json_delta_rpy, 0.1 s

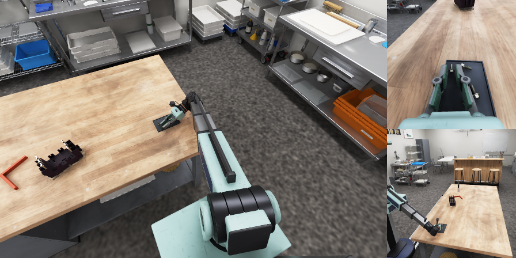R 679 7 25, -13 90 -41, 99 14 -1, 17. Base. Camera 20 138 899, 52 -25 -82, -44 -90 0

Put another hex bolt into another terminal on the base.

{"arm": {"position": {"x": 0.0, "y": -0.2, "z": -0.6}, "grip": 0.13}}
